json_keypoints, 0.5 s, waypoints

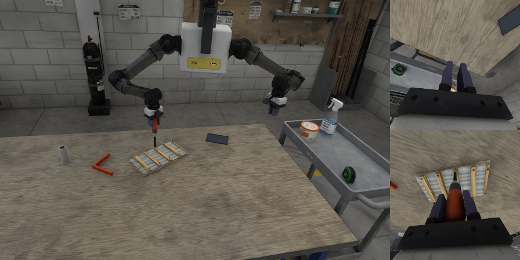R 395 -285 199, 1 1 -100, -67 74 0, 35. L 448 370 334, 0 0 -100, -88 -47 0, 14. Base. Camera 1647 -128 969, -84 5 -54, 2 100 6
{"right": {"points": [393.4, -286.3, 319.2, 413.4, -305.4, 199.2, 376.7, -265.0, 199.1]}, "left": {"points": [448.3, 370.3, 454.1, 433.0, 362.1, 334.1, 463.1, 378.0, 334.0]}, "base": [0.0, 0.0, 0.000]}

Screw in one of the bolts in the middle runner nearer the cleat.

{"right": {"points": [391.9, -285.6, 313.5, 399.8, -292.8, 193.6, 386.4, -278.0, 193.5]}, "left": {"points": [447.7, 370.7, 453.7, 432.4, 362.5, 333.8, 462.5, 378.4, 333.7]}, "base": [-0.4, -0.1, 0.000]}
